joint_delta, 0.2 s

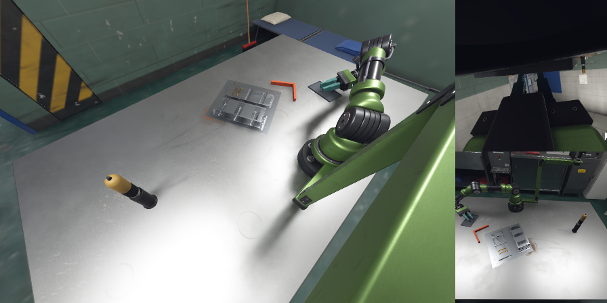R joints 64 74 -32 61 6 153 -37, 225 -391 31, 59 71 -39, -77 64 0, 26. Camera 31 455 531, 39 -35 -85, -66 -75 0

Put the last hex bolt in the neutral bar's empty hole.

R505508506487491501501492
